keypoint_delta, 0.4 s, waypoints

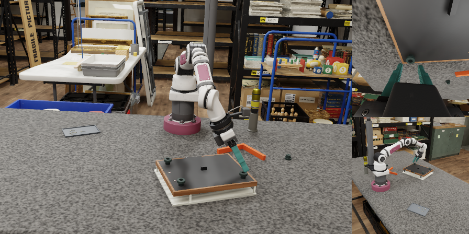R 229 515 1050, 50 86 1, -5 2 100, 38. Camera 608, 1 33 94, 100 -4 0

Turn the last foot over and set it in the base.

R533491532480507486475516485
